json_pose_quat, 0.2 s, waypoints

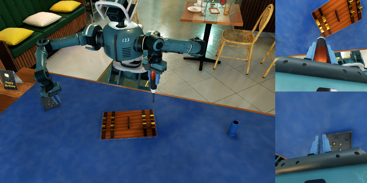R 481 -277 810, -11 13 -99, 71 -69 -16, 10. L 409 320 1046, 0 0 -100, -34 -94 0, 30. Base. Camera 1201 519 1663, -72 -26 -64, -32 95 -3
{"right": {"position": [0.481, -0.277, 0.810], "rotation": [0.080, -0.918, -0.388, 0.024], "gripper": 0.010}, "left": {"position": [0.409, 0.320, 1.046], "rotation": [0.002, 0.985, -0.174, 0.000], "gripper": 0.030}, "base": [0.000, 0.000, 0.000]}

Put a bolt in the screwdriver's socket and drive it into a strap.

{"right": {"position": [0.476, -0.326, 0.808], "rotation": [0.027, -0.950, -0.309, 0.032]}, "left": {"position": [0.409, 0.320, 1.048], "gripper": 0.000}}
